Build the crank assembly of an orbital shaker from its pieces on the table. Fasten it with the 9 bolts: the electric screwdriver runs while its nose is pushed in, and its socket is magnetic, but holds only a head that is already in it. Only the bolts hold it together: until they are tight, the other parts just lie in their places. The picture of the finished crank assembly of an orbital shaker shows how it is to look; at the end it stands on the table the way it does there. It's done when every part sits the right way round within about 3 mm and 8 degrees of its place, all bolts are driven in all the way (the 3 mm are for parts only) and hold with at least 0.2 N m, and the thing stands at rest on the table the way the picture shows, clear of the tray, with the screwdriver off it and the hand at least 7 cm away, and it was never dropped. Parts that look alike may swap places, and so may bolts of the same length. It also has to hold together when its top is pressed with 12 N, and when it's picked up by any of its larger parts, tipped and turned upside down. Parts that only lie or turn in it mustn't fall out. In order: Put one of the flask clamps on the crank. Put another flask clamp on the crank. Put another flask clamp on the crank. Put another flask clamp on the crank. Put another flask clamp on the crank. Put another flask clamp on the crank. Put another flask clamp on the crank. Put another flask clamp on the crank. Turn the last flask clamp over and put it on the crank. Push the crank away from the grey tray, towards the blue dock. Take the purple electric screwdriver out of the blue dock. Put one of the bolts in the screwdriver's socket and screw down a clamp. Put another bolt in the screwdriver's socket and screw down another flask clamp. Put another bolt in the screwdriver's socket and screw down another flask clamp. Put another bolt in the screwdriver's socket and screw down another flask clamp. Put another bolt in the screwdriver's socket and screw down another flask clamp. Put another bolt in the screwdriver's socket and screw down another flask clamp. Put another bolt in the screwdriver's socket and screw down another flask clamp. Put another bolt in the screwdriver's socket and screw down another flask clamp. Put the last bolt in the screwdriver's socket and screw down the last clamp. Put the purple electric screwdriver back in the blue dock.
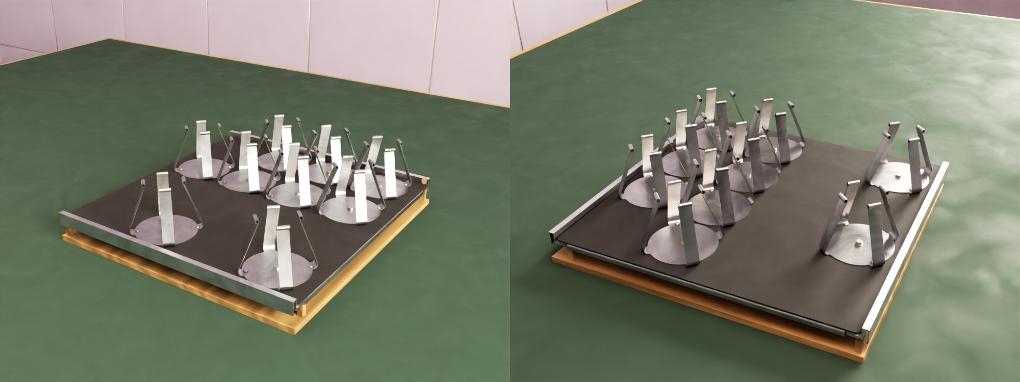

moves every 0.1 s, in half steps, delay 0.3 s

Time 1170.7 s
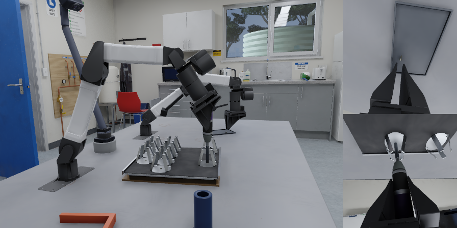C510 R530552460556583504496499600033 L577584593503600497488504599012

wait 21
R514492499499500492500
R508498499499500496500
R501502497498500501500
R492510497500500504500
R487516494499500507500
R481520495497500510500
R479520496498500512500
R480520497
R480520497
hold
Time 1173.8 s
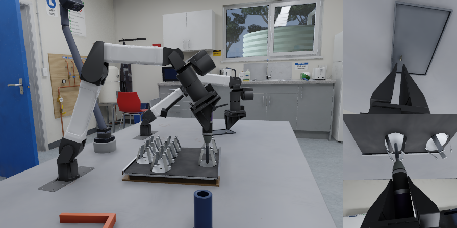C510 R529553460555583504496499600033 L577584593503600497488504599012

hold
R480518497
hold
R480520497
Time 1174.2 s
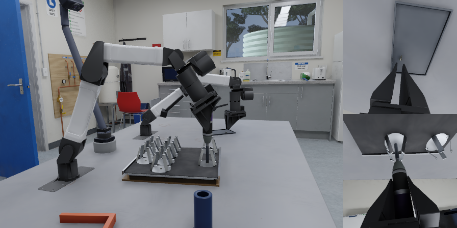C510 R529553460555583504496499600033 L577584593503600497488504599012

hold
hold
hold
hold
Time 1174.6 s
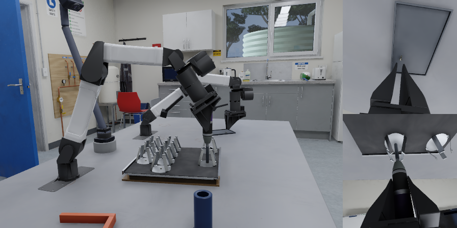C510 R529553460555583504496499600033 L577584593503600497488504599012

hold
hold
hold
hold
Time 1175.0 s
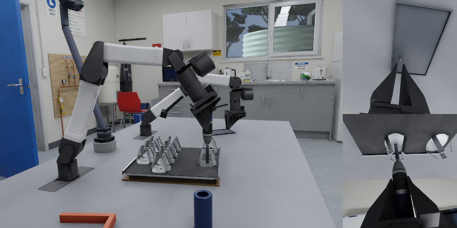C510 R529553460555583504496499600033 L577584593503600497488504599012

hold
hold
hold
hold
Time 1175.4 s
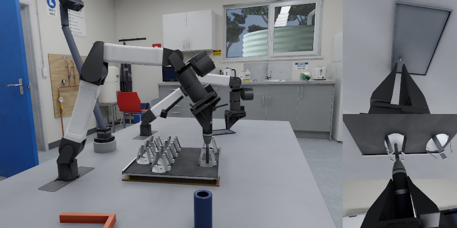C510 R529554460555583504496499600033 L577584593503600497488504599012

R481518495
hold
R480518497
hold
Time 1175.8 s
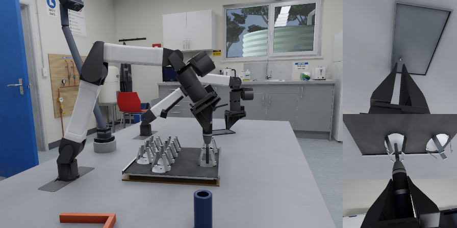C510 R529554460555583504496499600033 L577584593503600497488504599012

hold
R480518497
R480518497
hold
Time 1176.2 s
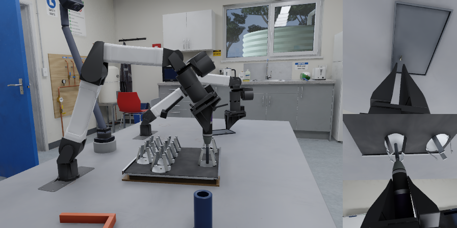C510 R529554460555583504496499600033 L577584593503600497488504599012

hold
hold
hold
hold
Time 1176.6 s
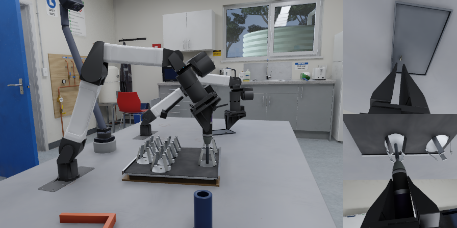C510 R529554461555583504494499600033 L577584593503600497488504599012

R480518497
hold
hold
R479518496
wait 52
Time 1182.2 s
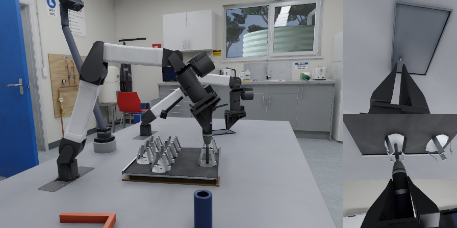C510 R529554460555583504495499600033 L577584593503600497488504599012

hold
hold
hold
hold
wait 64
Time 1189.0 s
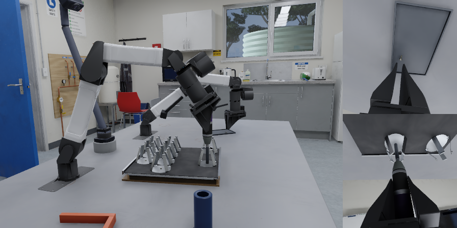C510 R529554460555583504495499600033 L577584593503600497488504599012

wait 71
R483516496 L501502504
R490510496499502507500 L500508504
R497502497499502503500 L497514503
R503496497499502498500 L499514503
R510490498500502496500 L503510503
R518482501501500491500 L507506501
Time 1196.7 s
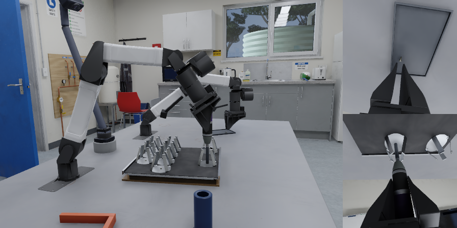C510 R529554460555583504495499600033 L576585593502600497488503599012

R519480503503500490500
R517478504
R513474506
R512466508503502492500
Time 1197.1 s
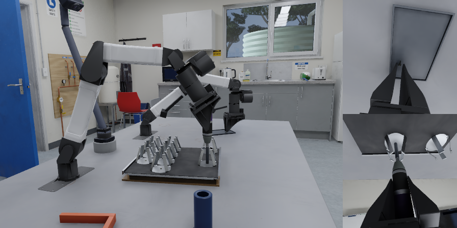C510 R529553460556583504495499600033 L575587593502600497488503599012

R509458507501502493500
R505452502500504494500
R502448499499504498500
R499442498
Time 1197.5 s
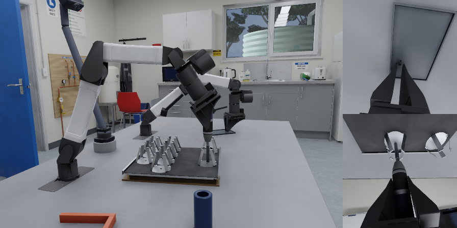C510 R530550461557582504495498600033 L576587593503600497488504599012

R501436497498504501500
R497434499
R496442500
R492454497
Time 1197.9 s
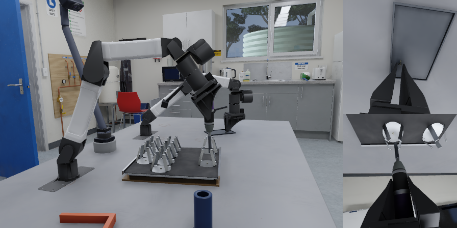C510 R531542461559581504495498600033 L576587593503600497488504599012

R490472496
R490486496
hold
hold
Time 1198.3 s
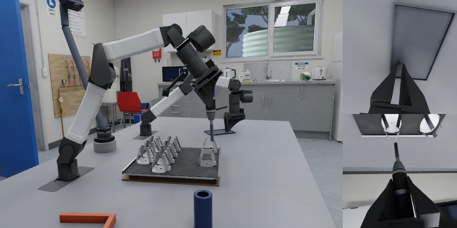C510 R532533461560580504496499600033 L576587593503600497488504599012

hold
hold
hold
hold
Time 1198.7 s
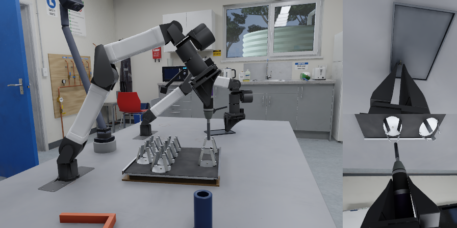C510 R530532461557582503496499600033 L576587593503600497488504599012

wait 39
L503498503
L503502501
L501504502
L500506500
L503504501
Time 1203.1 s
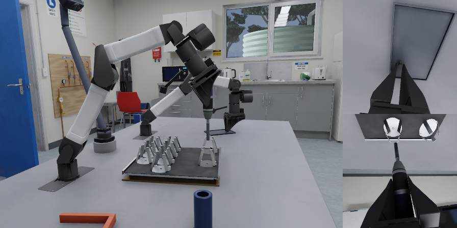C510 R530532461557582503496499600033 L576587593503600497488504599012

L503502503
hold
L505500502
L505498502
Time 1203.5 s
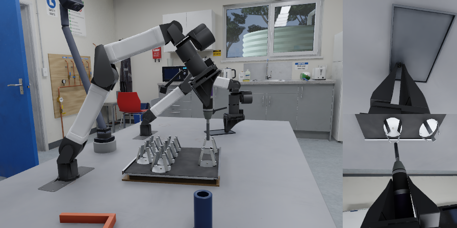C510 R530532461557582503496499600033 L575589593502600497488503599012

L505496502
hold
L505496502501502497497
L505496502501502497509
L505496502501502497497
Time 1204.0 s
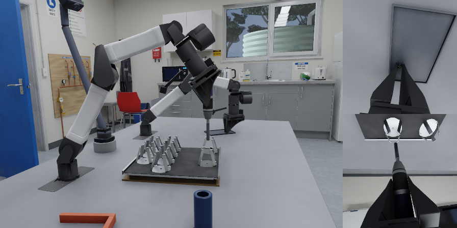C510 R530532461557582503496499600033 L575589593503600497488504599012

hold
L503496503501502497497
L503496503501502497497
hold
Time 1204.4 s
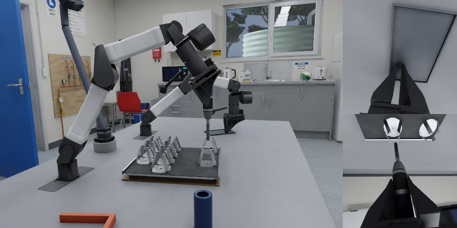C510 R530532461557582503496499600033 L575589593503600497488504599006

hold
L503496503502502499509
hold
hold
L499500503
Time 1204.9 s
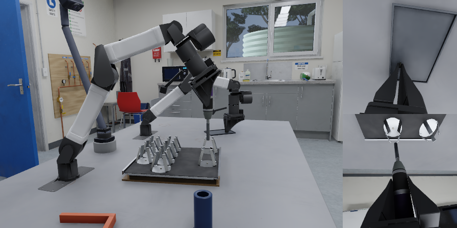C510 R530532461557582503496499600033 L575589593503600497488504599006

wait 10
L497500503501502502508
L496494501500500500500
L496484500500496500500
L493478499500480500500
L488472498502458499500
L478474494500426500500
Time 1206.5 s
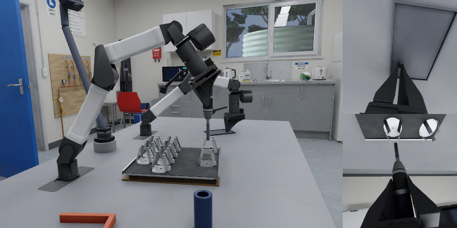C510 R530532461557582503496499600033 L576588593504600497488504599006

L467480487499396503500
L465486482499374503500
L470492480501360502500
L475496482500354500500
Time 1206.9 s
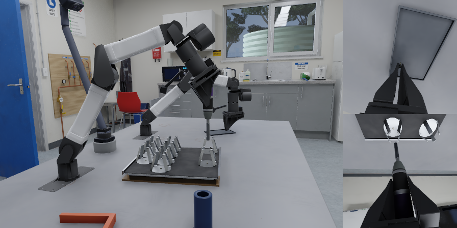C510 R530532461557582503496499600033 L574585593504600497476504597006

L478502487502350499500
L478506494501350497500
L479512502503350497500
L486516508503364497500
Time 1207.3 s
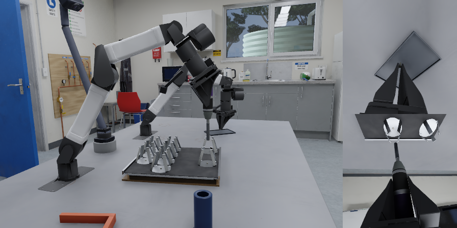C510 R530532461557582503496499600033 L566584590501600499428501569006

L494520511504384494500
L506524510504416494500
L513526510503446497500
L518522508
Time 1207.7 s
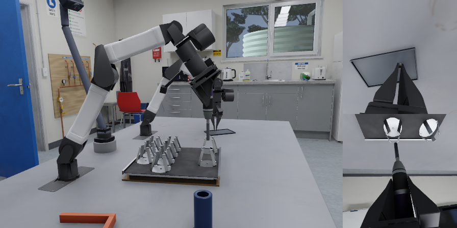C510 R530532461557582503496499600033 L558585590498600500401498511006

L516516507
L510514503
hold
hold
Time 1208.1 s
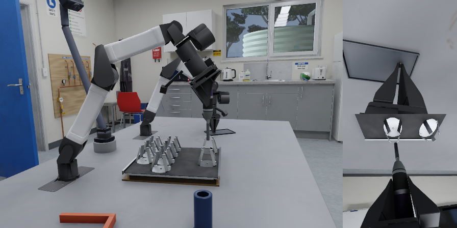C510 R530532461557582503496499600033 L558589591498600500403498478006

hold
hold
hold
hold
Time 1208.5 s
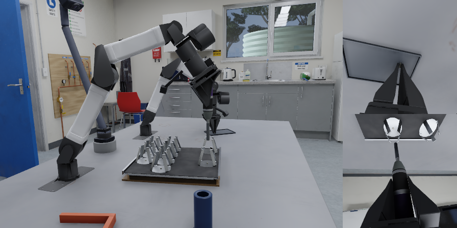C510 R530532461557582503496499600033 L558589590498600500403498476006

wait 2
L509510505503498497515
L504506505504498499506
L507502506505500496500
L509498507505500496500
L504492505504502499500
L504484505504504499500
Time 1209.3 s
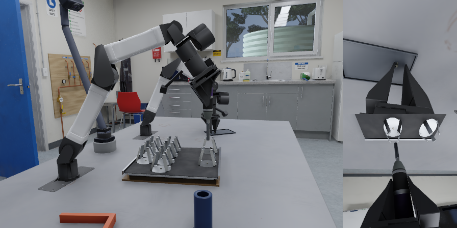C510 R530532461557582503496499600033 L557589590497600499403497476012

L503474501504508499500
L495468493499524498500
L486466482495548498503
L474472474491578499500
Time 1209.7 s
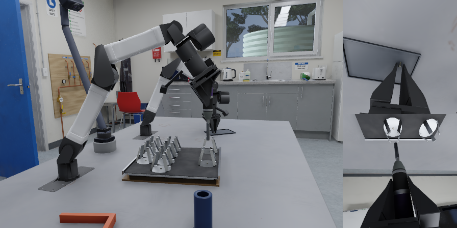C510 R530532461557582503496499600033 L558588590498600500403498476012

L464484469489608500495
L458490471489628500500
L455494479490642497500
L457494489491648495500
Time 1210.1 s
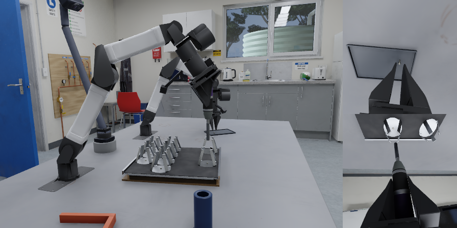C510 R530532461557582503496499600033 L558584588500600499400500495015

L462494496493652492500
L469496504493654492500
L478498509492654490500
L486500514492656490500
